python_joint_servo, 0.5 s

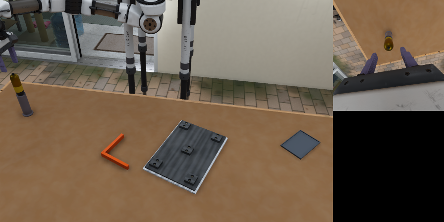R joints 84 102 -85 60 -81 100 -110, 621 -515 1025, 0 1 -100, 100 -4 0, 64. Torso joints 620. Base. Camera 1552 299 1671, -75 -13 -64, -17 98 1
arm.servo_j([1.470, 1.784, -1.487, 1.044, -1.419, 1.753, -1.928])
arm.gripper.move(0.064)
torso.move(0.620)
base.move(0.000, 0.000, 0.000)

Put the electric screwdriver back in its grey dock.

finish()
